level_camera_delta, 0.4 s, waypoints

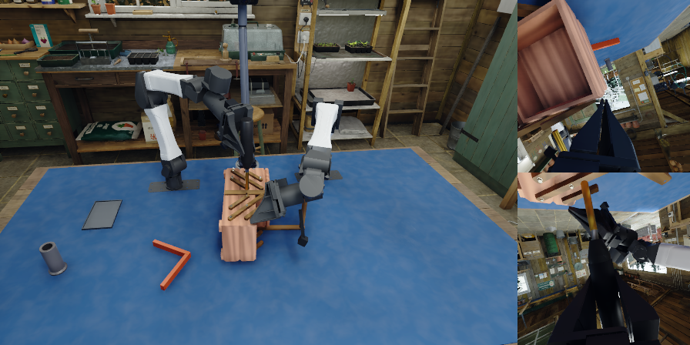R -22 424 749, 61 31 -73, 77 -1 64, 35. L 1 578 636, -95 30 -3, -14 -54 -83, 3. Camera 744, 1 55 83, 100 -2 0

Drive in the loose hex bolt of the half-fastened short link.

R499512503501502502490 L500500500500500500501
